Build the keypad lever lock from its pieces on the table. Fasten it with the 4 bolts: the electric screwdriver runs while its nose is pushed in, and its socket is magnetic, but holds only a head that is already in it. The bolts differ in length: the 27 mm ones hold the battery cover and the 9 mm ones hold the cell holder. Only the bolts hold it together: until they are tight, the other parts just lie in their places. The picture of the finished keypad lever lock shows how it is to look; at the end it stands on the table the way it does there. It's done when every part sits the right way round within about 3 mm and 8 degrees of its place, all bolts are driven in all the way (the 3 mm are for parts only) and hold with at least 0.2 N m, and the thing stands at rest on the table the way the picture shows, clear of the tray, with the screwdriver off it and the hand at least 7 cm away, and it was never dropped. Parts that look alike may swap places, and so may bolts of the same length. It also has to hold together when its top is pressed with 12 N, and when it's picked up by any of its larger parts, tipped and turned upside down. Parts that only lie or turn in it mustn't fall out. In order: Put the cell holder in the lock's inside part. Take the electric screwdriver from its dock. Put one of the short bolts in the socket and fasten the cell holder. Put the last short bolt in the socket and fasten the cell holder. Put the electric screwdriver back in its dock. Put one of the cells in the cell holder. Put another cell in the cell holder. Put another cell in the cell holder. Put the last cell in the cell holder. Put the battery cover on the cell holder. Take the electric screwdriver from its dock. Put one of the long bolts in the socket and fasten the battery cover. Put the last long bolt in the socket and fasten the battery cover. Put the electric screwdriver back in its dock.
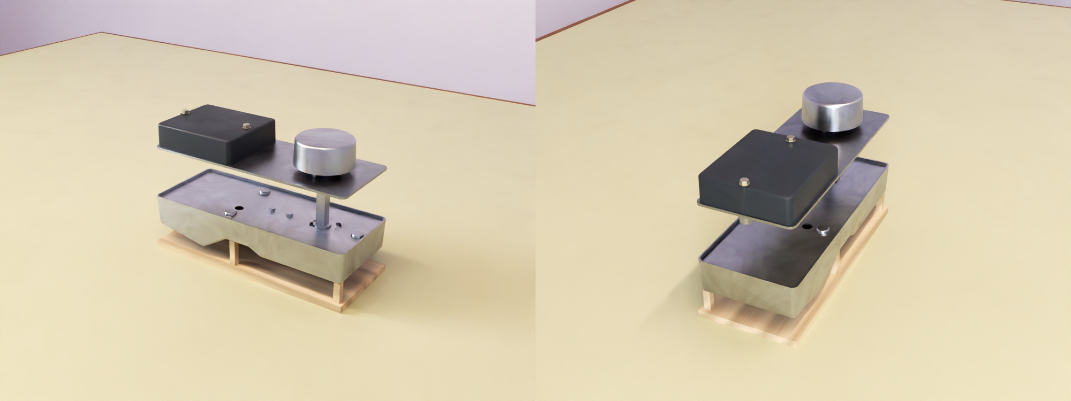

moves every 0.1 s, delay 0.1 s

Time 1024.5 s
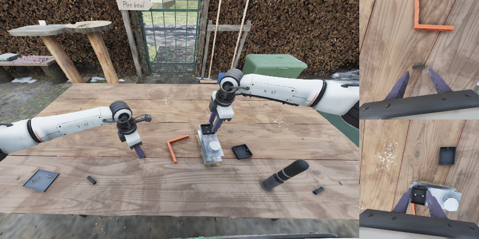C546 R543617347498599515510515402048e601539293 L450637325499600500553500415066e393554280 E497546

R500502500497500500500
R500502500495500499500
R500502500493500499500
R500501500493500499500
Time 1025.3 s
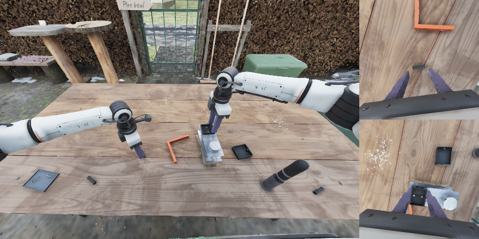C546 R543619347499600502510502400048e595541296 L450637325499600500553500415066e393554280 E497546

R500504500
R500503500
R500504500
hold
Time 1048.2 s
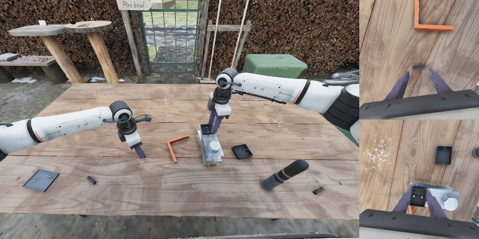C546 R543619347499600501510501400048e595541296 L450637325499600500553500415066e393554280 E497546

hold
R500501501
R500499500
R499497500
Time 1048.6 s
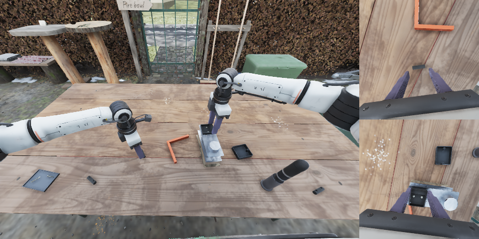C546 R543619347500600501510501400056e595541296 L450637325499600500553500415066e393554280 E497546

R499493500
R500489500
R506485500500501500500
R514483500500502500510
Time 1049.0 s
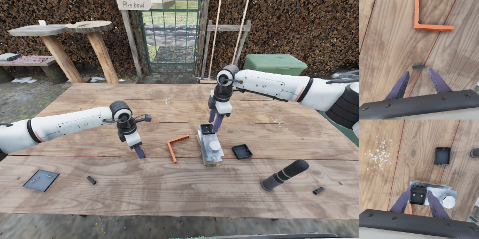C546 R544615347500600501509501400056e596539295 L450637325499600500553500415066e393554280 E497546

R524485496500505500500
R533489490500508500500
R540494487500510500500
R545499484500512500500
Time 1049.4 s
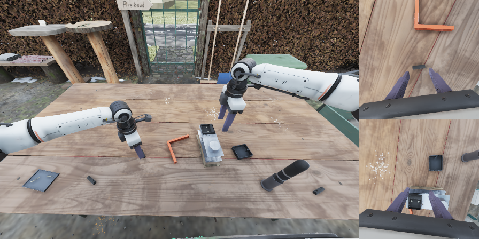C546 R560610342500600502496502400066e607536289 L450637325499600500553500415066e393554280 E497546

R545502481500514500500
R543502480499514500500
R543503478499515500500
R544504476499516500500
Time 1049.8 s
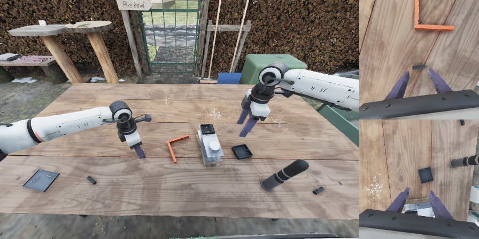C546 R579611333500600502473502404066e621537275 L450637325499600500553500415066e393554280 E497546

R545506475499517499500
R544508475499518499500
R543509475499518500500
R543508475500518500500
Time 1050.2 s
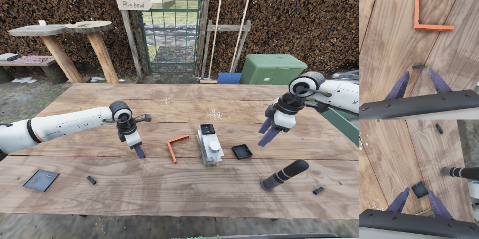C546 R598614322500600501447501415066e631538258 L450637325499600500553500415066e393554280 E497546

R543508475500518500500
R542509474499517500500
R542509473499517500500
R543510472500517499500
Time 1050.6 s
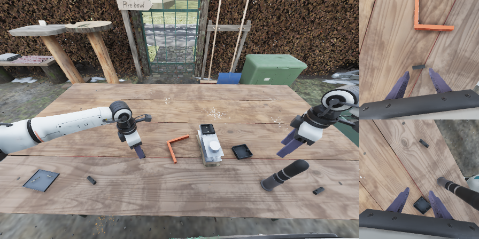C546 R615618312500600501429501430066e637537242 L450637325499600500553500415066e393554280 E497546

R542511472500517499500
R541511472500516500500
R540512472500514500500
R538514471500513500500e500499474
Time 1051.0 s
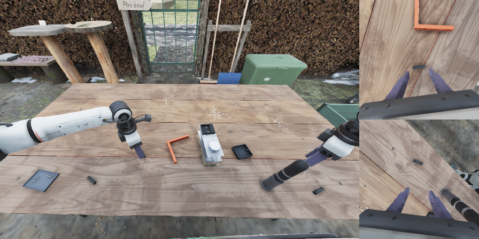C546 R635623297501600501413501452066e638536227 L450637325499600500553500415066e393554280 E497546

R534515471500512500500
R528517471499511499500
R520518476500508499500
R512519482500505500500e499501490
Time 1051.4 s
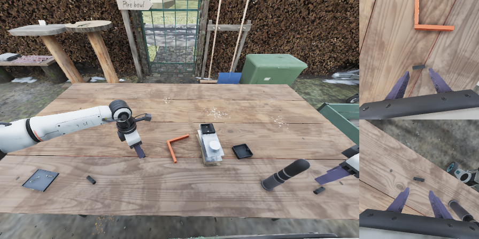C546 R645629287501600501407501464066e638534219 L450636325499600500553500415066e393554280 E497546

R507517489500503500500 Le501498500
R503514495e500502501
R500510499 Le501498500
R499506500e500504501
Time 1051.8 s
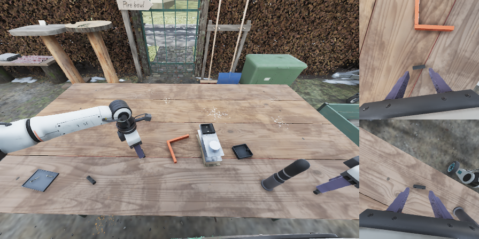C546 R647636284501600501406501466066e638534219 L450636326499600500553500415066e393554280 E497546

R500502501 Le501497500
Re500504499
R500500500 Le500498500
Re500504498
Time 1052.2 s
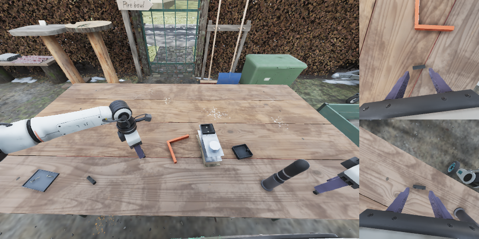C546 R647637284501600501406501466066e638535219 L450636325499600500553500415066e393554280 E497546

hold
hold
hold
hold
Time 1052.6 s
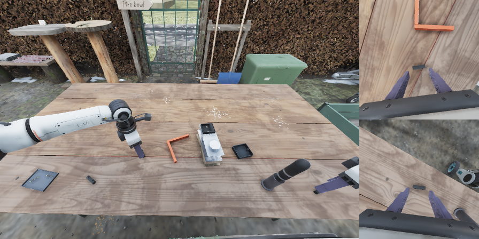C546 R647636284501600501406501466066e638534219 L450636325499600500553500415066e393554280 E497546

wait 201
R500500500500500500468
R500502500
R500505501
R500508502
R500511502
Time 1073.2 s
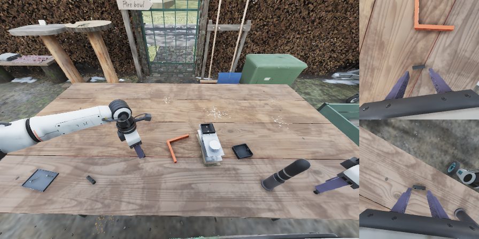C546 R647638285501600501406501467034e638535220 L450636325499600500553500415066e393554280 E497546

R500510501500499500500
R500506500
R500503500
hold
